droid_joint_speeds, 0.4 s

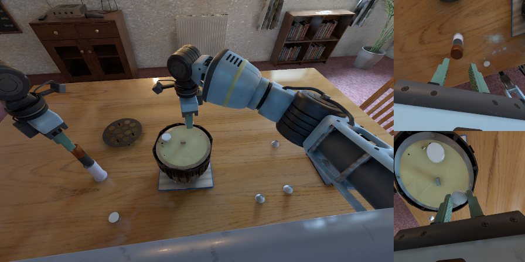R joints 94 8 -72 69 71 -100 -36, 553 -31 214, -1 -1 -100, 100 5 -1, 31. L joints 110 59 -93 101 91 -88 6, 484 336 241, 0 0 -100, -59 -81 0, 42. Torso joints 472. Base. Camera 147 -9 629, 65 -8 -75, -12 -99 0

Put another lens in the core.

[-0.03, -0.15, -0.04, -0.22, -0.06, 0.09, -0.08, 1.00, 0.00, 0.00, 0.00, 0.00, 0.00, 0.00, 0.00, 0.62, 0.000, 0.000, 0.000, 0.000]
